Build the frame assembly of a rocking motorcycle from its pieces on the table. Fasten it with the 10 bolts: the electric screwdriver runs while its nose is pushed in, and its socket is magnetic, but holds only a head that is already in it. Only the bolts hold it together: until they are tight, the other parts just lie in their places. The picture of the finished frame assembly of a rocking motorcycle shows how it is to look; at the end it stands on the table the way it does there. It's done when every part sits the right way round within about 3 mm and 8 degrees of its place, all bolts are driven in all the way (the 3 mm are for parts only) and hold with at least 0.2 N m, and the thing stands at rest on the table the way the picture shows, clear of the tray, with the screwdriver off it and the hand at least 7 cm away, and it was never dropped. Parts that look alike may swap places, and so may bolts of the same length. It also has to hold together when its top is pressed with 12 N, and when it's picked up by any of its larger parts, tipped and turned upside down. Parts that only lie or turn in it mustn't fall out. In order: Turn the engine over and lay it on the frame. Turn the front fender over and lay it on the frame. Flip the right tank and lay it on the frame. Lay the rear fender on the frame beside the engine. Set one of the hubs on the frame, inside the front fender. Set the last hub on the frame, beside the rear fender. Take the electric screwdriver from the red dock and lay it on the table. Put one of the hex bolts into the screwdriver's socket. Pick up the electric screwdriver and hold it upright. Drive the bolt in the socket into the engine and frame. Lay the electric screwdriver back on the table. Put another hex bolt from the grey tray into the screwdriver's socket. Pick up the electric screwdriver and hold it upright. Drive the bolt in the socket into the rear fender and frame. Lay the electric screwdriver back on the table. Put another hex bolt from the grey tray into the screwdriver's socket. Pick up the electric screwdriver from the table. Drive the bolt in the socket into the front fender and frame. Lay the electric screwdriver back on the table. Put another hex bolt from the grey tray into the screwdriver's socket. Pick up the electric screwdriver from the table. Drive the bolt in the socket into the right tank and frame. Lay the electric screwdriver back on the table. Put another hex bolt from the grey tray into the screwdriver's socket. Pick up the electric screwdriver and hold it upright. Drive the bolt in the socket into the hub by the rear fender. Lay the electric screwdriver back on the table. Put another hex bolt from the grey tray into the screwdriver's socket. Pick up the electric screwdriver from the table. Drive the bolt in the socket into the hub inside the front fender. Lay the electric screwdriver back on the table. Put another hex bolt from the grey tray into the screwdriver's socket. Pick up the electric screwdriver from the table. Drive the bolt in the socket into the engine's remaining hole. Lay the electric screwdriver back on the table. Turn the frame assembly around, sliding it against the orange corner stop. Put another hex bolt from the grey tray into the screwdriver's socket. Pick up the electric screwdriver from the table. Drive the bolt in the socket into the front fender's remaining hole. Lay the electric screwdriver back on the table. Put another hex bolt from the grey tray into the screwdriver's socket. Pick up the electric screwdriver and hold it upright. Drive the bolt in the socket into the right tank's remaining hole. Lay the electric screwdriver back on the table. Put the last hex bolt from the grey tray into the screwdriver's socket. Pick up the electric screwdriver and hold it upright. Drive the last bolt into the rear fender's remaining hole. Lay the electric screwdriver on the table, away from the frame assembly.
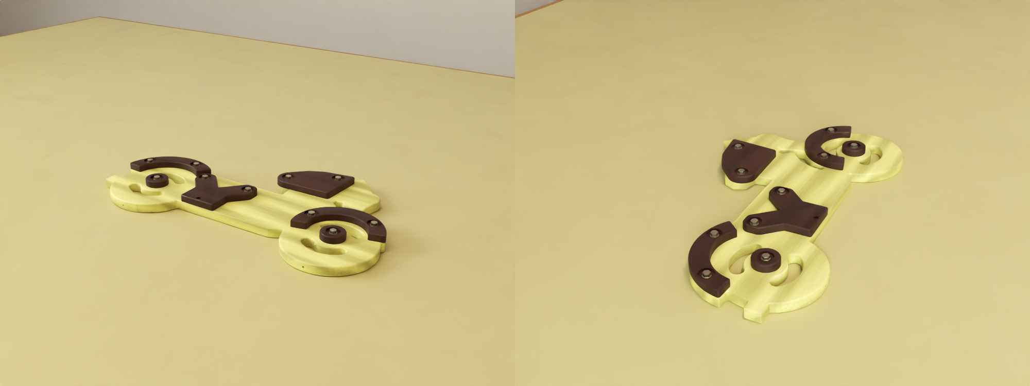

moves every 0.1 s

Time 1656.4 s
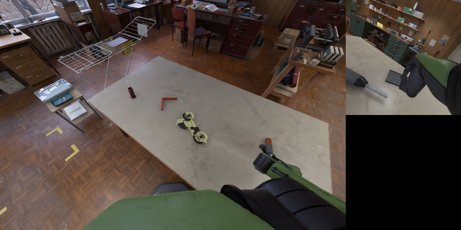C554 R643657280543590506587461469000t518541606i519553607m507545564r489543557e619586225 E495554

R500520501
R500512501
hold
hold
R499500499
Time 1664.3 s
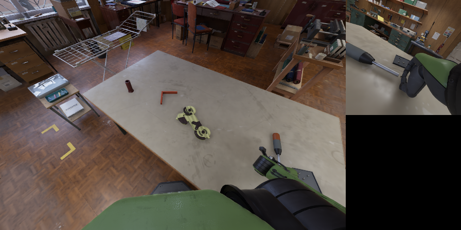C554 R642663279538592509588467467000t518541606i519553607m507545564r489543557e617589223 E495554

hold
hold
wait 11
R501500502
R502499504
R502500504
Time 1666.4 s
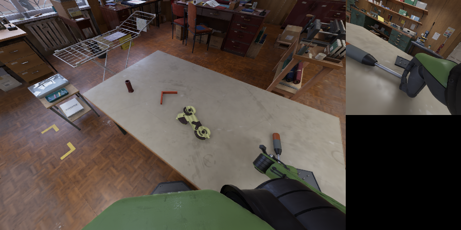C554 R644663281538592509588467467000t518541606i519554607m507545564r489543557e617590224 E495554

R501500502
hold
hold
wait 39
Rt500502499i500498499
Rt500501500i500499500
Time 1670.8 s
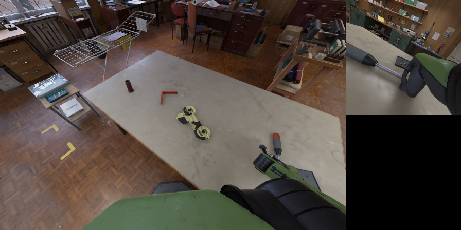C554 R644663282538592509588467467000t517541606i519554607m507545564r489543557e617590224 E495554

R500498501500500499500t500498500i500501500
R500492501500500498500t500497500i500503500
R499484501500499496500t500495501i500505500
R499477501499499493500t500494500i499507500m500499502r500499502
R499473500498499492500t500495500m500499505r500499505
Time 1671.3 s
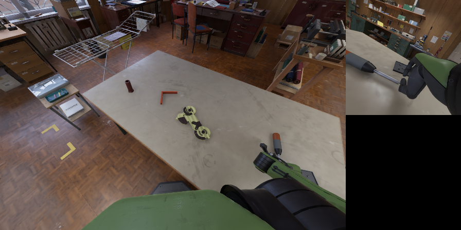C554 R644655282544589509586461468002t517535606i518560607m507544565r489542558e619586225 E495554

R500473500497499492500t500496500m500500506r500499505
R500479500497499493500m500500506r501499505
R500489500498500496500m500500505r501499504
Rr500499504
hold
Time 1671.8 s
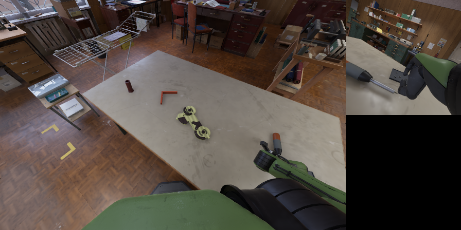C554 R644648282550586507583454470006t517532606i518562607m507544573r490540565e622582228 E495554

Rm500500501r500500501
hold
hold
hold
hold
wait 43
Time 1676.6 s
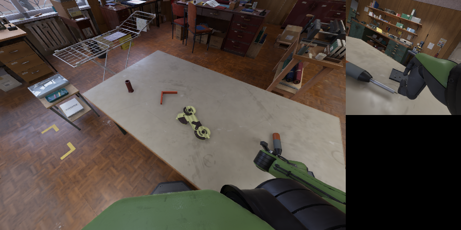C554 R644648282550586507583454470006t517532606i518562607m507544574r490540566e622582228 E495554

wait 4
R500498500500500499500
R500490500500500497500
R499484501499499495500
R499488501499499496500
R500496500500500498500
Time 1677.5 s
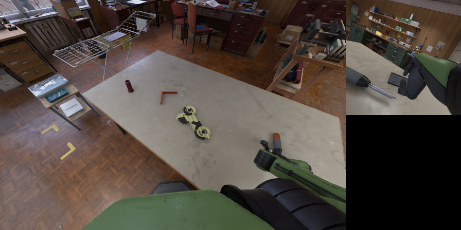C554 R644644282554584507581450471006t517532606i518562607m507544574r490540566e624579230 E495554

hold
hold
hold
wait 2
Rt500498503i500502503m499500503
Rt501488512i498514514m499500516
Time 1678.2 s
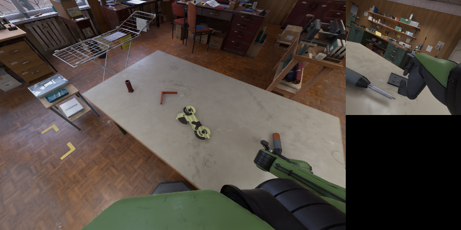C554 R644644282554584507581450470007t517532607i518562608m506544574r490540566e624579230 E495554

Rt501474518i502530518m498518539
Rt501464513i502537511m498550546
Rt500470505i506524503m501555533
Rt498483499i505510499m502543511
Rt497492499i504505499m502521500
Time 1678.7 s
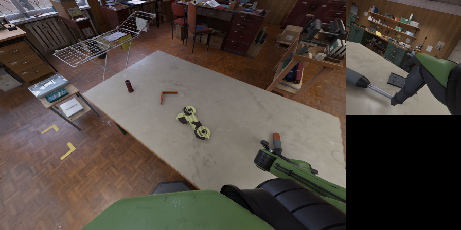C554 R644644282554584507581450470096t517491624i523602625m506601626r490540566e624579230 E495554

Rt497496499
hold
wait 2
B500500499
R501501497500501499500 B500500490
R503503489500502498500 B500500473
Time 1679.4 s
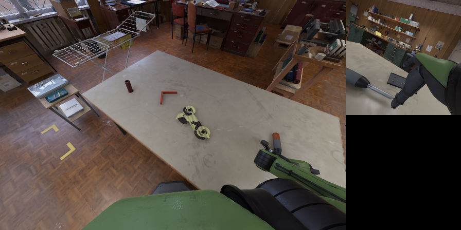C554 R644644281555583507581449470096t515488623i524606624m506606625r490540566e624579229 E495554

R506506477500505497500 B500500456
R508508470500506496500 B500500448
R506506476500504497500 B500500452
R501502493 B500500467
R495496514499498501500 B500500486
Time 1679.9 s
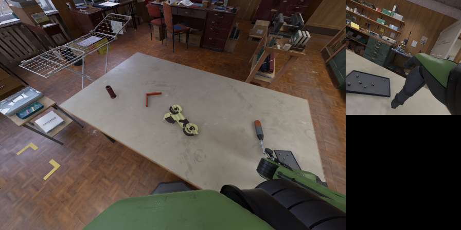C554 R647647272558581503577446465096t515488623i524606624m506606625r490540566e623578226 E495554

R492493528499495503500
R493492528500495503500
R495495518500496502500
R497497508
hold
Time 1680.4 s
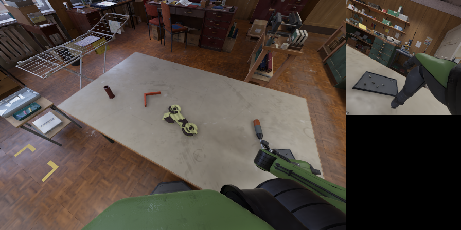C554 R644643282555583506581449470096t515488623i524606624m506606625r490540566e624579230 E495554

hold
R500500500500500500500
hold
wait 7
R500500501t500507501i500496501m500497500
R503501507500501501500t500516501i500486501m500488500
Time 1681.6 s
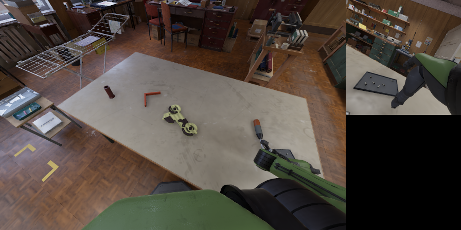C554 R644643282555583506581449470096t515489623i524605625m506606625r490540566e624579230 E495554

R507502516500503502500t500516501i500486501m500487500
R511504526499504504500t500513500i500489500m500487500
R512506534499504506500i500489500m500488500
R510506539499504508500t500508500i500491500m500489500
R508506542499504510500t500507500i500499500m500499500
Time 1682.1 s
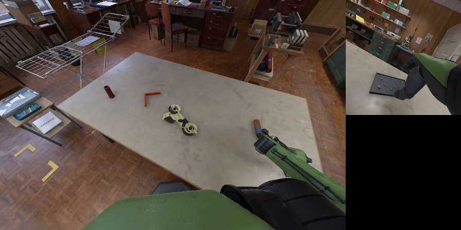C554 R649646296548588501582455466061t515509624i524584626m506585625r490540566e619591236 E495554

R504505545499503512500t500511500i500499500m500499500r500500497
R501504547499501513500i500499500m500499500
R497502548499499513500r500500497
R493501547500497513500t500495500i500498500m500497500r500500502
R489499546500496513500r500500503
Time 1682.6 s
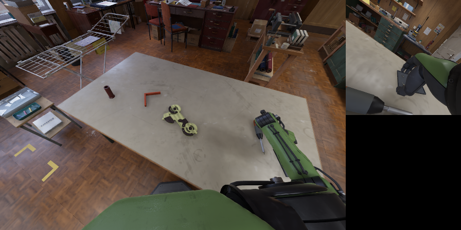C554 R649648317529596498589472465049t515519624i524582626m506583625r490540563e609602256 E495554

R487498544500495513500t500494500
R486496541500494512500m500499500
R486494537501494510500
R489497529501495508500
R492502520501496506500
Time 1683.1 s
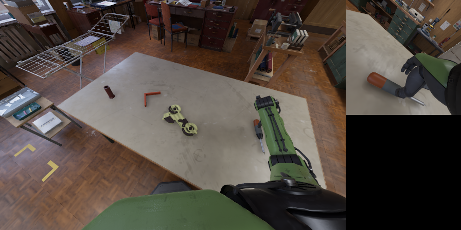C554 R641646340507600499596493474054t515513624i524581626m506581625r490540566e601604273 E495554

R495503511
R498501504501499501500
hold
hold
hold
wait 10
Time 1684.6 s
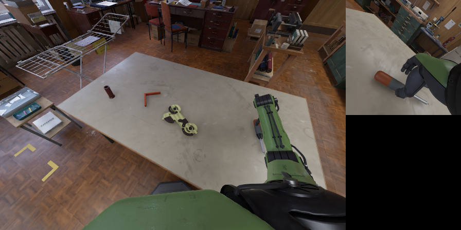C554 R640647343504600500597496476054t515513624i524581626m506581625r490540566e599604275 E495554

hold
hold
hold
hold
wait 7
R500503500
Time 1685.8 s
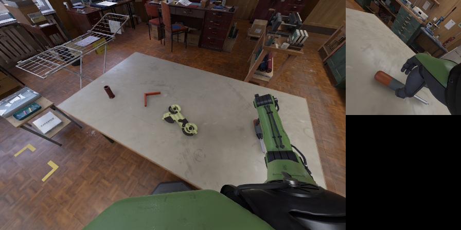C554 R640647343504600500597496476054t515513624i524581626m506581625r490540566e599604275 E495554

R500511501500499501500
R499518501501499501500
R500523501501499502500
R500523500501499502500
R500519499
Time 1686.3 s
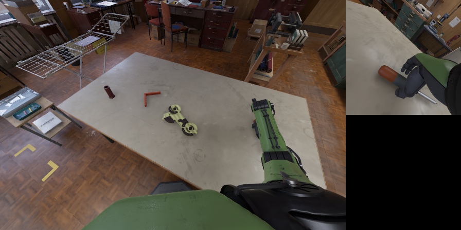C554 R640656343501600501597499477054t515513624i524581626m506581625r490540566e597606276 E495554

R500513499
R500506499501500500500
hold
hold
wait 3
Rt500504500i500496500m500496500
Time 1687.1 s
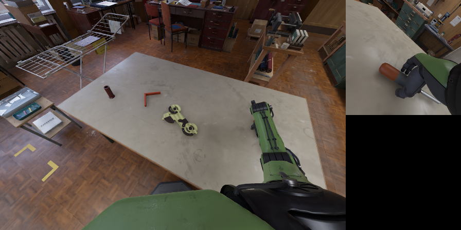C554 R640659343501600502597499478054t515513624i524581626m506581625r490540566e597607275 E495554

Rt500505500i500495500m500495500
Rt500505500i500495500m500495500
Rt500504500i500494500m500495500
Rt500504500i500494500m500495500
Rt500504500i500494500m500495500
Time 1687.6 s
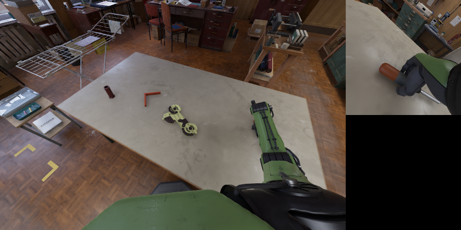C554 R640659343501600502597499478041t515518624i524574626m506575625r490540566e597607275 E495554

Rt500504500i500494500m500495500
Rt500504500i500494500m500495500
Rt500504500i500499499m500498500
R499500501t500499500i500497499
Rt501510498i499492498m500495498r500500499
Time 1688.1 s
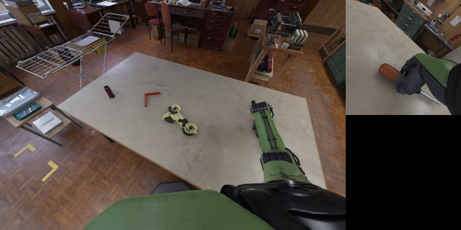C554 R640659343501600502597499478032t515522625i524570626m506570626r490540566e597607275 E495554

Rt502521494i498486497m500489496r500500497
Rt503530490i498483495m500486494
Rm499487495r500500497
Ri498483495m499486495r500500497
hold
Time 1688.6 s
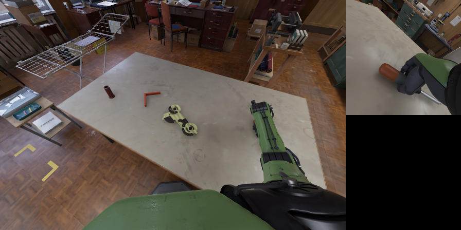C554 R640659343501600502597500478029t515525624i524568625m506568625r490541562e596607275 E495554

Rr500500497
hold
Rr500501497
hold
Rr500501498
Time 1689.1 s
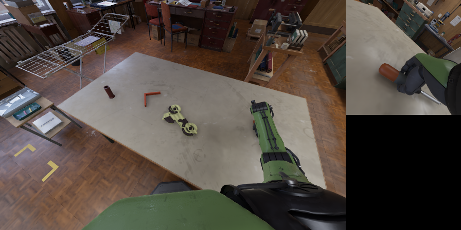C554 R640659343501600502597500478029t515525624i524568626m506568625r490541558e596607275 E495554

Rr500501498
hold
Rr500501499
hold
hold
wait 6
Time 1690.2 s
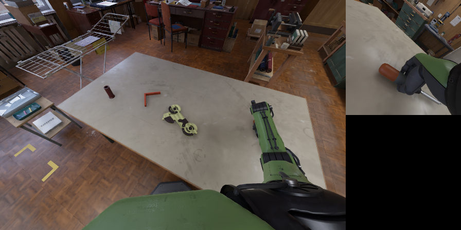C554 R640659343501600502597500478029t515525624i524568626m506568625r490543555e596607275 E495554

hold
hold
hold
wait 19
R501491501
R503481503500501498500
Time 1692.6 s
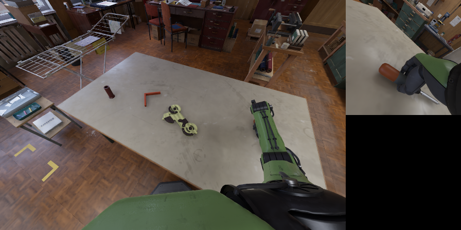C554 R640657343501600502597499477029t515524624i524568626m506568625r490543555e597607275 E495554

R511471508504501496500
R518465512508502494500
R523466517512501493500
R523470520515500493500
R520475521516498493500
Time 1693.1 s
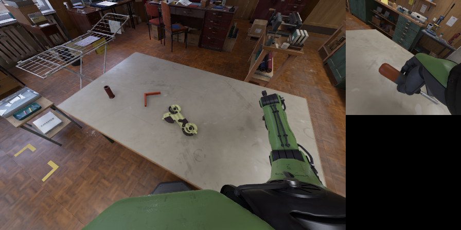C554 R649643350511598518597494475029t515524624i524568626m506568625r490543555e602601276 E495554

R517477521517497493500
R514478519516496494500
R511478519516495494500
R507479519516494494500
R503480517516492495500
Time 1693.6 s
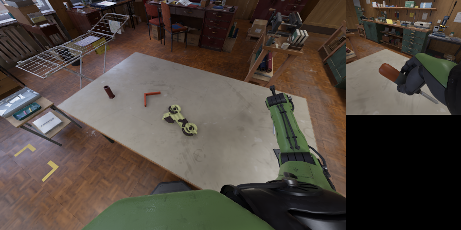C554 R656631363519585549598489482029t515524624i524568625m506568625r490543555e606598272 E495554

R498483516515491495500
R496484514514490496500
R492487512513489496500
R490488509512487496500
R488490507511486497500
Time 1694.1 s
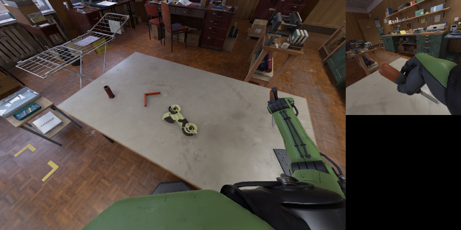C554 R653624370512570571599484499029t514524624i524567625m506568625r490543555e611597264 E495554

R488491505510486498500
R487492503510485499500
R486493502509484499500
R487494501508484500500
R489494500508485502500t505529490
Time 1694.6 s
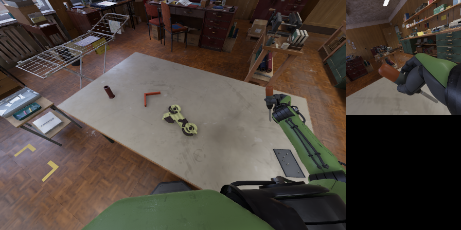C554 R647620372494558581596481520029t514524624i524567625m506568625r490543555e617592256 E495554

R491493498508485504500
R493494497507485505500
R495494496507485506500
R497493496507486508500
R499493495508487510500
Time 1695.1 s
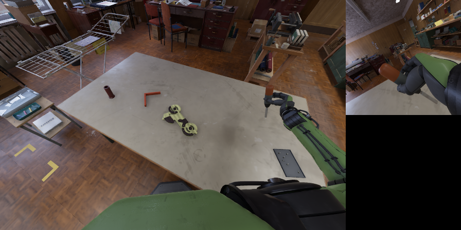C554 R643617370464542583589487545028t515524624i524567625m506568625r490543555e621585251 E495554

R501493495508489511500
R501494494508490512500
R500494495509491512500
R498496494509491512500
R495497493509491513500
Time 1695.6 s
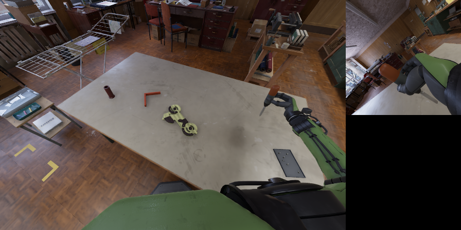C554 R642614367444522580582497557028t515524624i524567625m506568625r490543555e620586252 E495554

R492499491508491513500
R490502489507491513500
R490510487506493513500
R490519486504495512500
R492522489503498509500t505529490
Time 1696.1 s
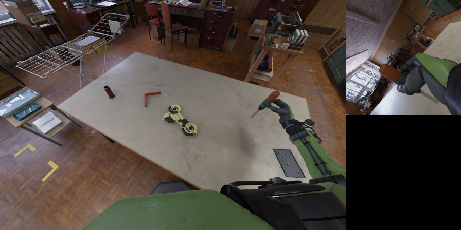C554 R637619361431497573572509569028t514524624i524567625m506568625r490543555e616593253 E495554

R494518493502500505500
R496511497
hold
Rt506529490
hold
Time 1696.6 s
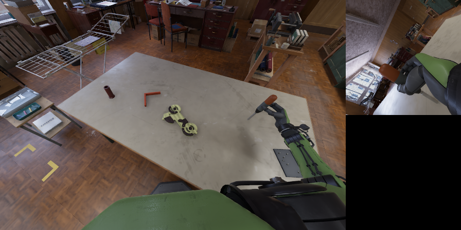C554 R636623360432494573572510568028t515524624i524567625m506568625r490543555e614597254 E495554

hold
hold
hold
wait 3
Rt504529490
hold
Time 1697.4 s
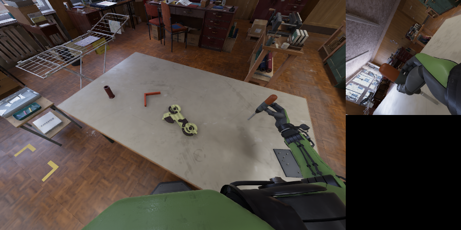C554 R636623360432494573572510568028t515524624i524567625m506568625r490543555e614597253 E495554

hold
hold
Rt505529490
hold
hold
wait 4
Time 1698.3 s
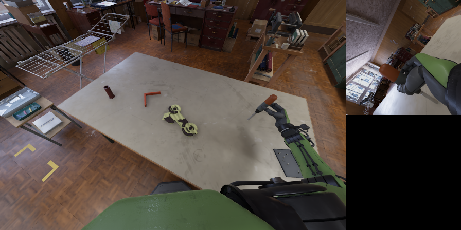C554 R636623360432494573572510568028t515524624i524567625m506568625r490543555e614597253 E495554

hold
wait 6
R501502499500501501500
R502506498501501501500
R501505498501501501500
R500502499t505526492i498485496m500487495
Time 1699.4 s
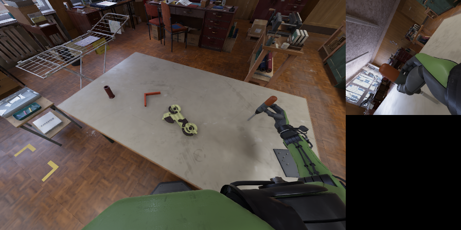C554 R637625359433493574573510568028t515524624i524567625m506568625r490543555e613598254 E495554

Rt502512497i499493498m500494498
Rt499500500i500501500m499500500
Rt500498500i500502500m499502500
Rt500498500i500503500m500503500
Rt500498500
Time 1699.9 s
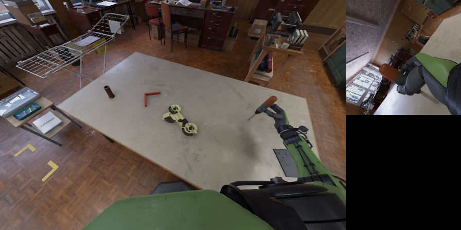C554 R637625359433493574573511568034t515522624i524570626m506570625r490543555e613598254 E495554

Rm500502500
Ri500501500m500501500
hold
R500500501498500499500t500501500r500498504
R499499502497501497500r500498505
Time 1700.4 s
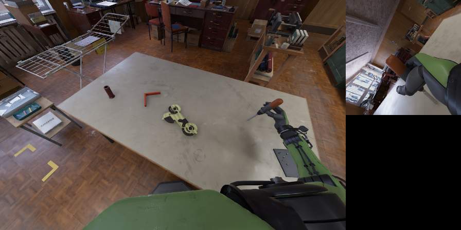C554 R637625359433494574573511567037t515520624i524572626m506572625r490542556e613598254 E495554

R498499502495501496500r500499505
R498500502495501496500r500500503
R498500502495501497500r500500502
R498500501495501497500
R498499502495501496500
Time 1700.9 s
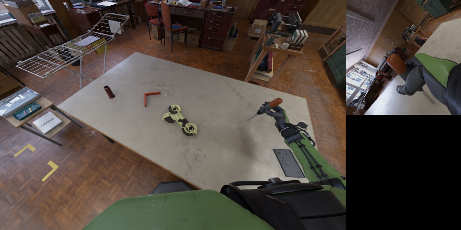C554 R636626360434504575575512565036t515521624i524572626m506572625r490541562e616595251 E495554

R498500502495502496500
R498500502495502497500
R498500501495502497500r500500499
R498499501496502496500
R498500502496502496500
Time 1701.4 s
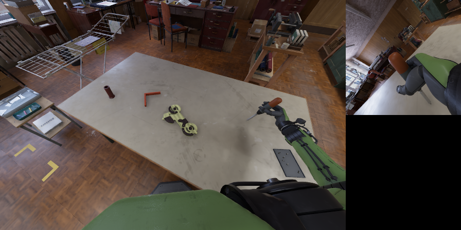C554 R636626361438515577578512561036t515521624i524572626m506572625r490541561e618591249 E495554

R498500502496502496500r500500499
R498500502495502497500r500500499
R499500502495502497500
R498500502496503497500r500500499
R498499502496503496500
